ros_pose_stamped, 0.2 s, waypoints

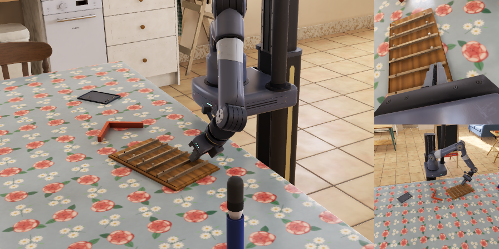R 353 320 28, 20 -63 -75, -95 -31 0, 6. Base. Camera 1001 1652 773, -39 -83 -40, -90 44 -3
pose: {position: {x: 0.3526, y: 0.3203, z: 0.0281}, orientation: {x: 0.758, y: -0.547, z: 0.286, w: 0.210}}
gripper: {position: 0.0060}
base: {forward: 0.0000, left: 0.0000, turn_left: 0.000}

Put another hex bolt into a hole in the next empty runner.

pose: {position: {x: 0.3527, y: 0.3201, z: 0.0275}, orientation: {x: 0.758, y: -0.547, z: 0.286, w: 0.210}}
gripper: {position: 0.0200}
